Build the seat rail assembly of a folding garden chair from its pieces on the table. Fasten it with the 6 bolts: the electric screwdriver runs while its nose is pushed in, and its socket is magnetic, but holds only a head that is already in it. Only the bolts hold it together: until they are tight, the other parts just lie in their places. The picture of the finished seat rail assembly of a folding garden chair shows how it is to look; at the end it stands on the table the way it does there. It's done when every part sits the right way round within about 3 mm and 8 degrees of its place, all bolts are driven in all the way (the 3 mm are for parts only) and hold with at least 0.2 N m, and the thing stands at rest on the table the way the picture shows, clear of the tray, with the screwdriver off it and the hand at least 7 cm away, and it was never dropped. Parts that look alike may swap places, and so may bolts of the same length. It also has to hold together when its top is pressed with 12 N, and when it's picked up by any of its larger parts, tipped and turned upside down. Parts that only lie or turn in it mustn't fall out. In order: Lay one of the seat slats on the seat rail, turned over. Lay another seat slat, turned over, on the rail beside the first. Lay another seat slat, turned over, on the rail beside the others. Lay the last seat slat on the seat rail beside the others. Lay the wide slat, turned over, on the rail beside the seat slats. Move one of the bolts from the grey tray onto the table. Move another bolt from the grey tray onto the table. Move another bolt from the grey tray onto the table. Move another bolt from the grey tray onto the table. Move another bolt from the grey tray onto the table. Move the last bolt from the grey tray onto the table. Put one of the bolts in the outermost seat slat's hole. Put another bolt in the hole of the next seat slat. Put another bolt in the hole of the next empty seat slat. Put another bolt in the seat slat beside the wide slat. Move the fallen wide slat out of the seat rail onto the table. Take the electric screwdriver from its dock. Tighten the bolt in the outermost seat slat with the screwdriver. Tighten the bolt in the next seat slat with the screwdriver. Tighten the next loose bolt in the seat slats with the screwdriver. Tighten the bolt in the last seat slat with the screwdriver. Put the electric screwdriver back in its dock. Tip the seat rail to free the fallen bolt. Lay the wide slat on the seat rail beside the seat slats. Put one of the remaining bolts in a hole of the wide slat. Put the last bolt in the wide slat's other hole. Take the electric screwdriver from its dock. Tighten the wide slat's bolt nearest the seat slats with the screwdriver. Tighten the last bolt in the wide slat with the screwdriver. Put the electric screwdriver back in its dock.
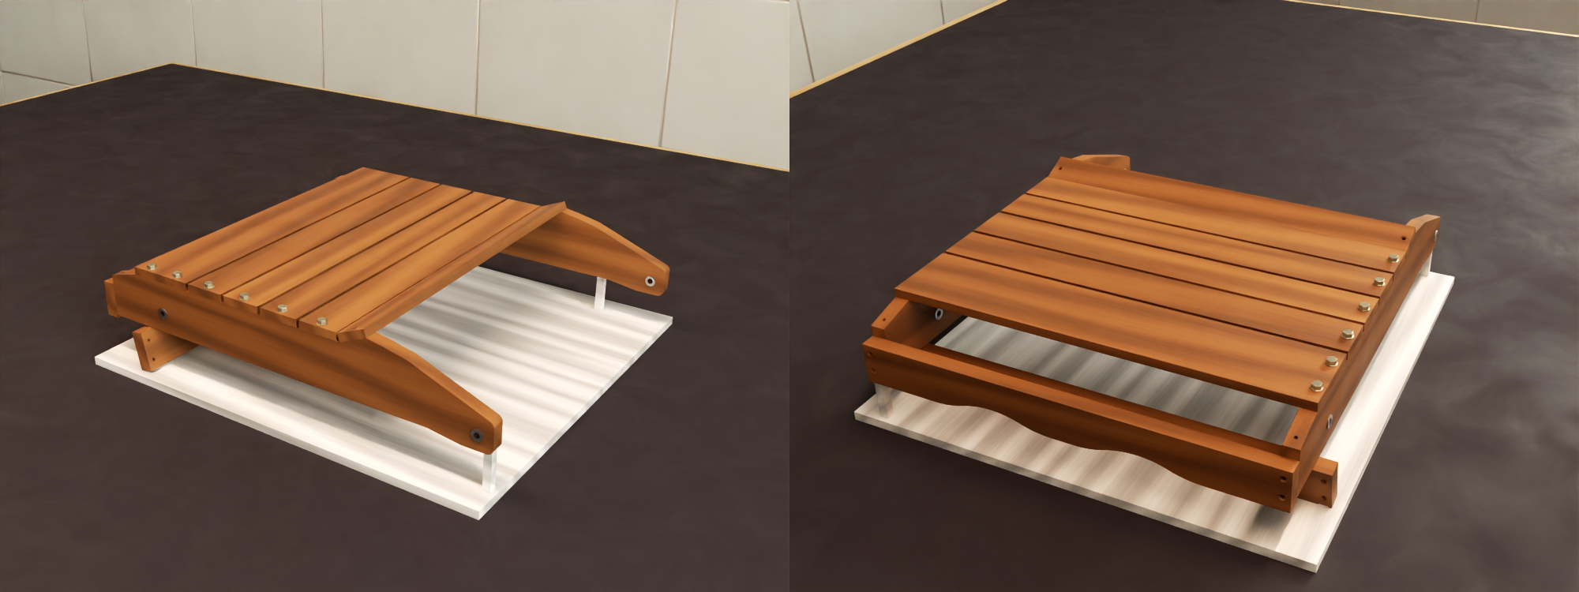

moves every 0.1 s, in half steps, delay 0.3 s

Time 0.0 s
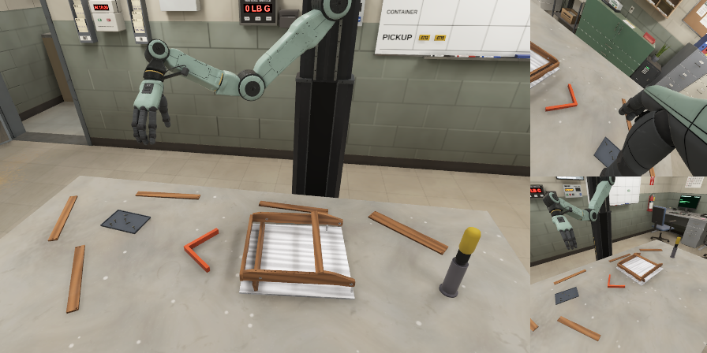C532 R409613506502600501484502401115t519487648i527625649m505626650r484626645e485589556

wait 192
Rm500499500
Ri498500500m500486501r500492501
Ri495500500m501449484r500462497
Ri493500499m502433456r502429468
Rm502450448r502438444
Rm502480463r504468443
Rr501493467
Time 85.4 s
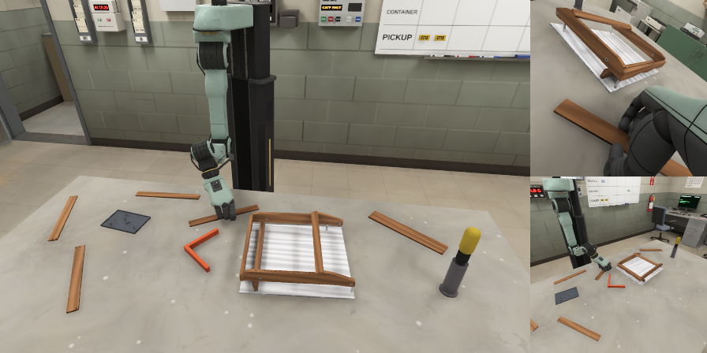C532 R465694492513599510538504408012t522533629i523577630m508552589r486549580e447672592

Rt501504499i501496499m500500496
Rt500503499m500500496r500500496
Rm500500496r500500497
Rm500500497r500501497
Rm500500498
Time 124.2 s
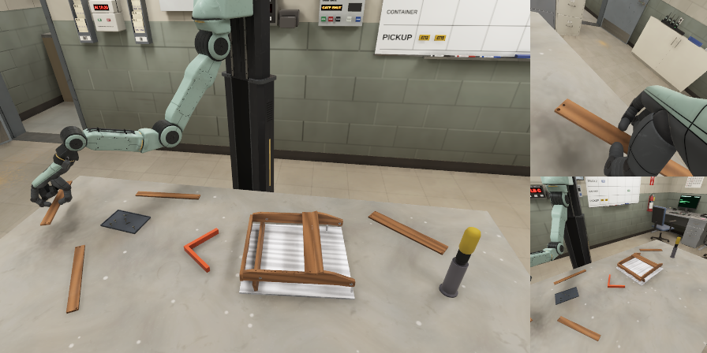C532 R310674487509599486403505477012t522534629i523577631m508554576r486552567e398638558

R502444501e509410507
R502454501e511412509
R502464501e512420510
R502476501e512432510
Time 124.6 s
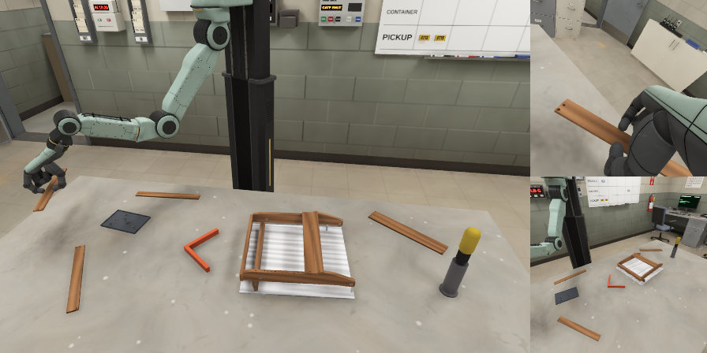C532 R310660487509599486403506477012t522534629i523577631m508554576r486552567e397627558

R502490501e511450509
Re509468507
hold
hold
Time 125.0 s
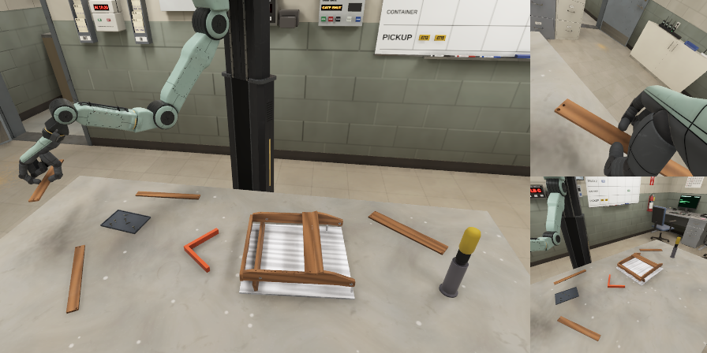C532 R310651487509599486403506477012t522534629i523577631m508554576r486552567e397617558

R500500500
hold
hold
R508500499
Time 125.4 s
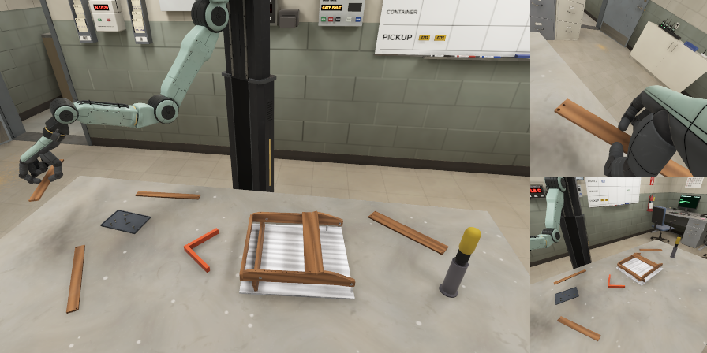C532 R310652487509599486403505477012t522534629i523577630m508554576r486552567e398613559

R522504497500498500500
R545508495498494499500
R572514491498492499500
R587520490498490499500
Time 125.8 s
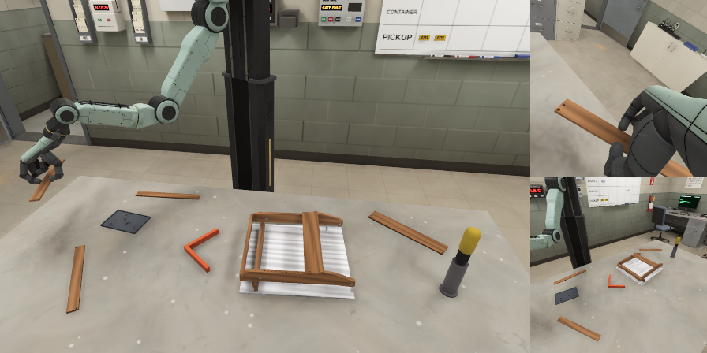C532 R311652487509599486403505477012t522534629i523577630m508554576r486552567e399614559

R594520491498488499500
R594520491500488497500
R594520488500490497500
R594520488498490499500
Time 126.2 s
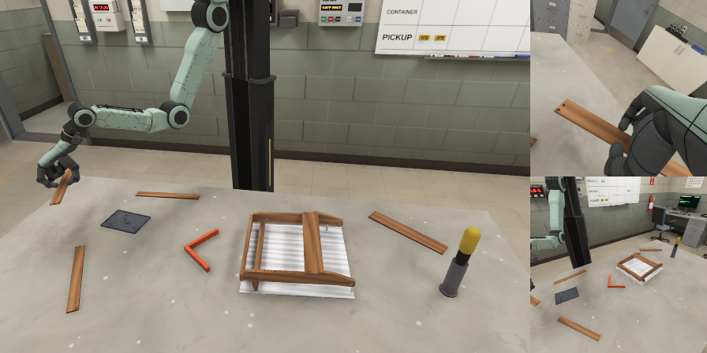C532 R328655485510598485405505470012t522534629i523577630m508554576r486552567e408620562

R597520488498488499500
R597520488498488496500
R596522489498488496500
R596522489500488497500
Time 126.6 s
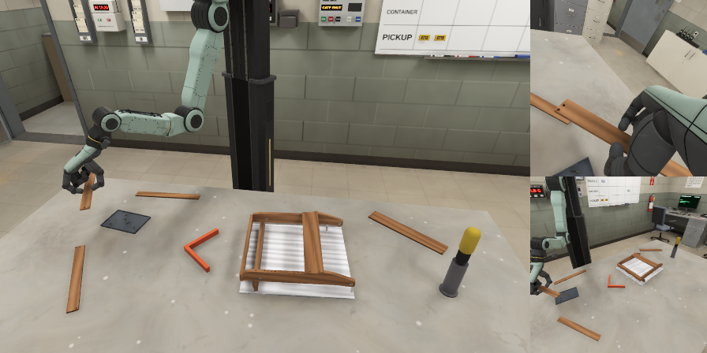C532 R349660482511598485407505462012t522534629i523577630m508554576r486552567e420627568

R596520489500488497500
R593518490500488497500
R593520490497488498500
R596520489497490498500
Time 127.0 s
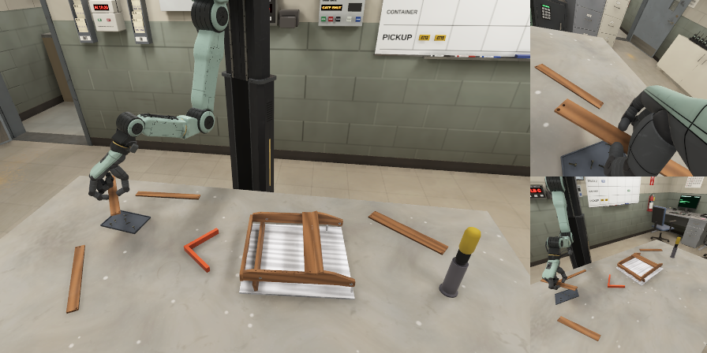C532 R368664480513598486411506455012t522534629i523577630m508554576r486552567e431631574

R596520489500490497500
R596520489500488497500
R596522489497488498500
R596522489497488498500
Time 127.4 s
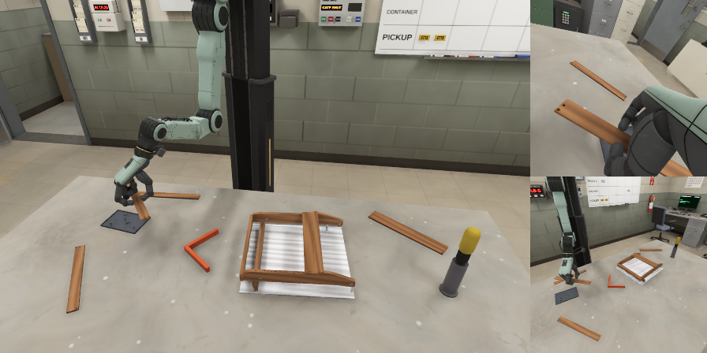C532 R392668478515598486415506447012t522534629i523577630m508554576r486552567e439634580

R596520489500488497500
R596520489500488497500
R594522488498488496500
R587520490498490496500
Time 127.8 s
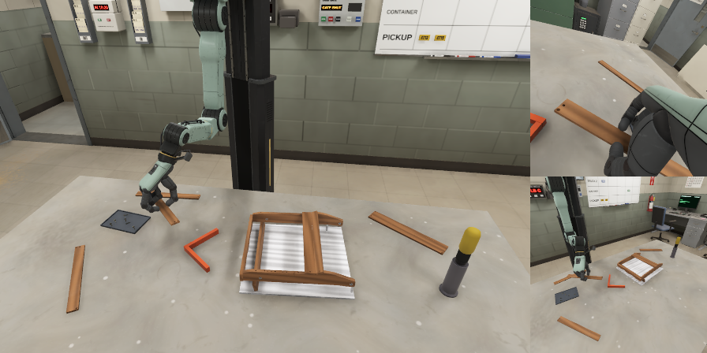C532 R410673476517598486420505441012t522534629i523577630m508554576r486552567e444635586

R577516493498492499500
R559510493498492499500
R539508496
R520504498500498497500
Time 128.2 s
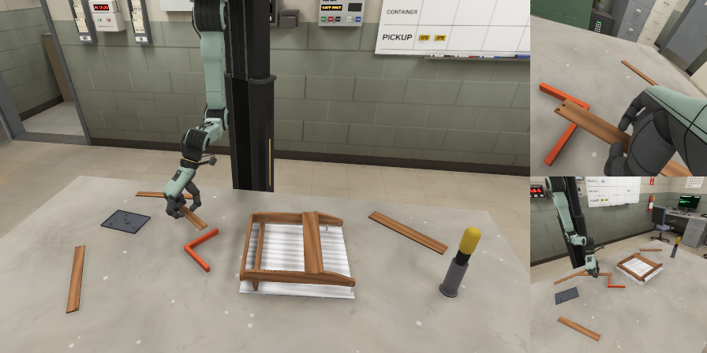C532 R433678473519597487425506434012t522534629i523577630m508554576r486552567e447636588

hold
R500500500
R500500500
hold
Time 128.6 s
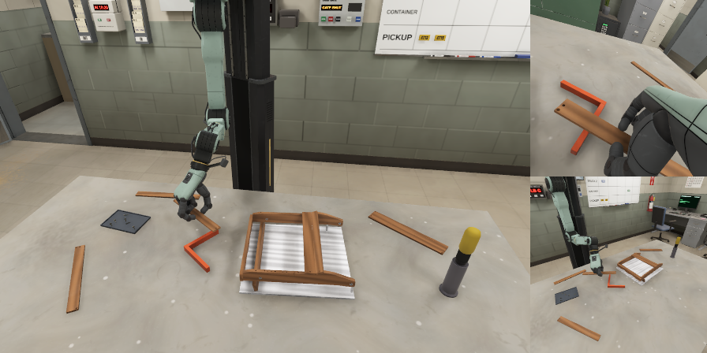C532 R441679472520597487428506431012t522534629i523577630m508554576r486552567e448636588

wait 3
R500506500
R500522500498498499500
R499536502
R499542502
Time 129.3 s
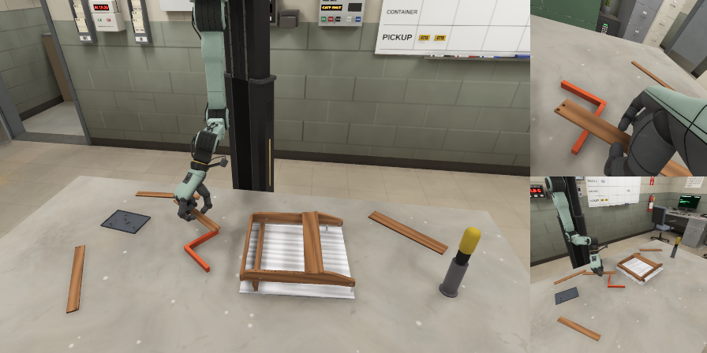C532 R441679472521597487428506431012t522534629i523577630m508554576r486552567e448636588

R500538500
R500530500i501493497
R502518501
R502508501
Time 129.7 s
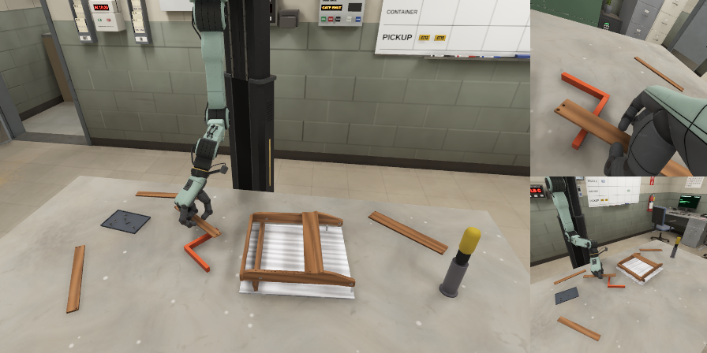C532 R441687472522597487428506431012t522534629i523577630m508554576r486552567e448636589

hold
hold
hold
Rt500503499i501495498
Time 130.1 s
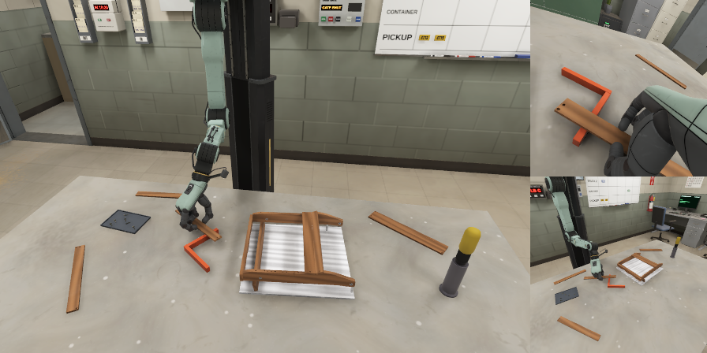C532 R441690472522597486428506431012t522534629i523577630m508554576r486552567e448636589

Rt500501499i501498499
Rt500499500i500501500
hold
R500502500t500498500
Ri500501500
Rt500497500i500503500
Rt500494500i499507500m500499503r500499502
Rt500492501i499509500m500499507r500499506
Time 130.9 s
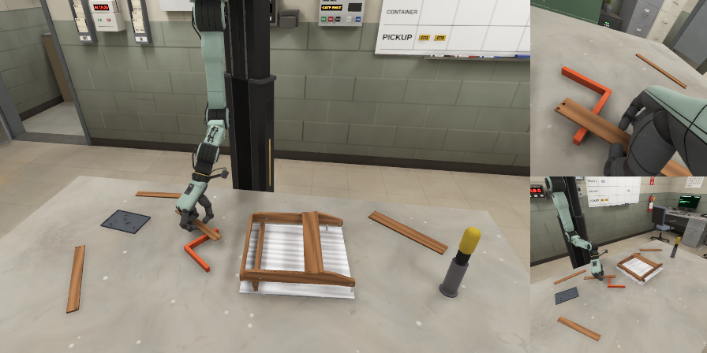C532 R441691472521597486428506431014t523533629i523578630m508554576r486552567e448636589

Rt500495500m500500507r500499506
Rm500500507r500499507
Rm500500506r500499506
Rm500499505r500498505
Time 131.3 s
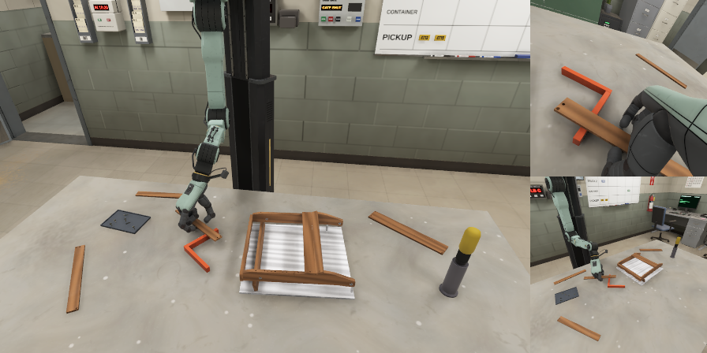C532 R441691472521597486428506431025t523525629i523586630m508553581r486550571e448636589

R500492500m500500503
R500480500
R500462500m500500501r500500501
R500446500
